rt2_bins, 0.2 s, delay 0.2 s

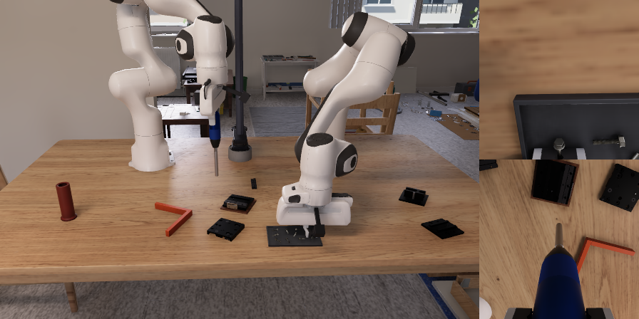R 411 -90 297, 0 1 -100, 98 -17 0, 35. L 605 182 15, 1 -1 -100, -4 -100 0, 2. Camera 1541 -49 631, -92 3 -38, 3 100 0

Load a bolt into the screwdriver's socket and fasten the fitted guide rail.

0 128 128 128 128 128 128 255 126 127 140 130 124 140 239
